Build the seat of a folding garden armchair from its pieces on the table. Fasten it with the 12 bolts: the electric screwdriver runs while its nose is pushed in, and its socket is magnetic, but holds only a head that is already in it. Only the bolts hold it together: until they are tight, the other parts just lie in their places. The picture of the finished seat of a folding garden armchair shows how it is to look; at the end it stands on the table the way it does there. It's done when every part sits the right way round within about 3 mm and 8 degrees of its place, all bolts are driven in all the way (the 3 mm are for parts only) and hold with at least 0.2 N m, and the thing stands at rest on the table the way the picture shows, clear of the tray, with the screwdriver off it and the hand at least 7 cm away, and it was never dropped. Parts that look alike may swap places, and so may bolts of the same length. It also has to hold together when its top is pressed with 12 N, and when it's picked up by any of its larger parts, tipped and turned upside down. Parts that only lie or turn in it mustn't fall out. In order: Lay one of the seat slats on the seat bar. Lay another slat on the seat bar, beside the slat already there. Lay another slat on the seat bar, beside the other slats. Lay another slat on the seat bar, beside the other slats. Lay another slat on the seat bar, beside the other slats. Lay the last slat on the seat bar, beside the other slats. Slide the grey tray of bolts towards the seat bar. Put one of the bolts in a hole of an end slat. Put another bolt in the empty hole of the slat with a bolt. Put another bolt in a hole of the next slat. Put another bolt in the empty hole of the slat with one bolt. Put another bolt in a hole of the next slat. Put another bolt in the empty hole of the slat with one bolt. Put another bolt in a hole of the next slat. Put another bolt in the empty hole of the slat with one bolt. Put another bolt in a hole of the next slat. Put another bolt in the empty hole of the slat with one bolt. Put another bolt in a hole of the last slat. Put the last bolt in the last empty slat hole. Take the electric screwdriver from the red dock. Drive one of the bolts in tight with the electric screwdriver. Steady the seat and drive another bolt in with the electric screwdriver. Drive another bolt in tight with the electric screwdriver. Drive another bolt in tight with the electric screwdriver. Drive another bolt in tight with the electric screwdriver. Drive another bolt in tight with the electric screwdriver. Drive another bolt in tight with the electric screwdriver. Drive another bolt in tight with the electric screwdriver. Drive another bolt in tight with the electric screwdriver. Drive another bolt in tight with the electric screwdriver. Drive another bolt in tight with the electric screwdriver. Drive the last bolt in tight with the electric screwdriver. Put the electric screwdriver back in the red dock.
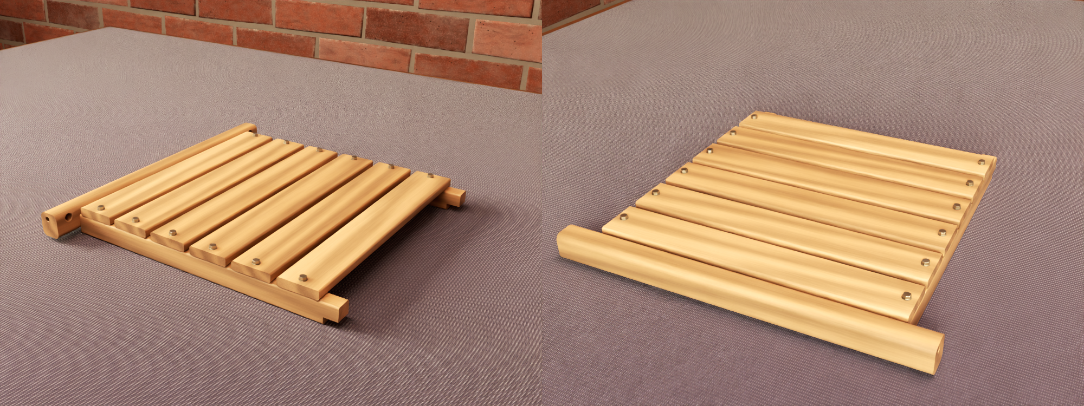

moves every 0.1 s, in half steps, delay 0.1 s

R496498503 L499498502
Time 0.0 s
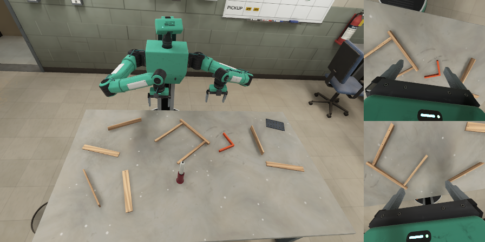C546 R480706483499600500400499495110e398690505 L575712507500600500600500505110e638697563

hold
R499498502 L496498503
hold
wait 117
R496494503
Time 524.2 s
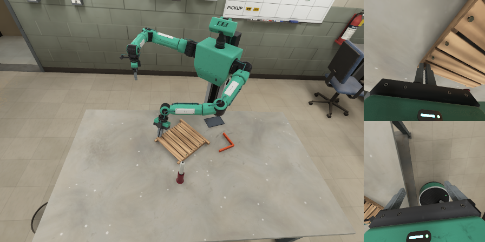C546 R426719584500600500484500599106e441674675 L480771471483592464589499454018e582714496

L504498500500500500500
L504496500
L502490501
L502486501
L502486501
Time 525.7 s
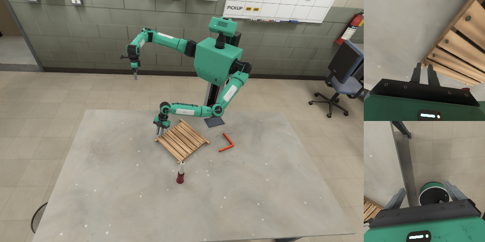C546 R426719584500600500484500599106e441674675 L479768471482592465589499454018e581731505

hold
hold
hold
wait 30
L504494500
L504490502
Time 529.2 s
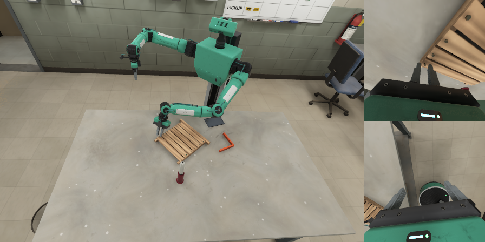C546 R426719584500600500484500599106e441674675 L480768471483592464589499454018e581731505

L502482501
L502474501
L502468501
L503468499
L503472499
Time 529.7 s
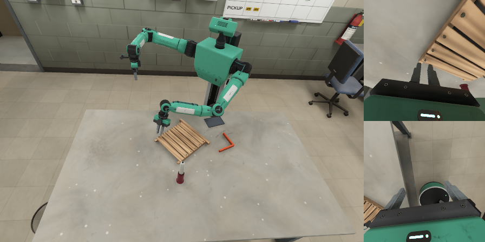C546 R426719584500600500484500599106e441674675 L480762471483592464589499454018e580728504

L502480501
L504488502
hold
hold
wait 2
B501498502
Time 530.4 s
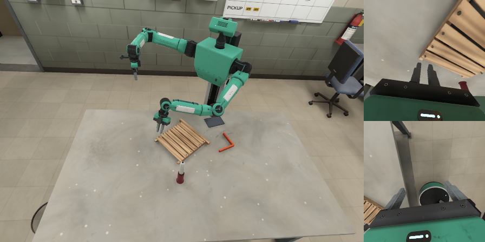C546 R426719584500600500484500599106e441674675 L480760471483592464589499454018e580727503

B504491510
B509481522
B515471534
B520462544
B524454552
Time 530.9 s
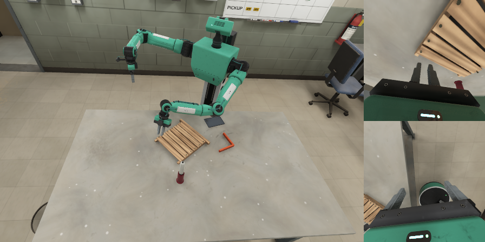C546 R418719570500600500475500597106e425674661 L482760463486592462593499463018e579727504

B527448560
L502498501 B530445565
B531443567
B531442567
B530444565
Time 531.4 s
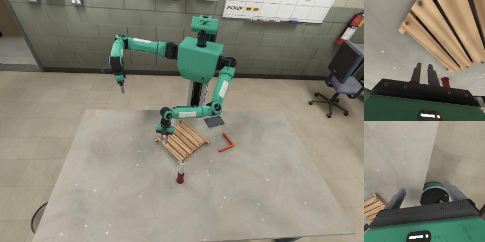C546 R403720531500600501452500588106e388674622 L491760443496592460599499486018e575727507

B528448561
B524454554
B520461545
B515471534
B510480523
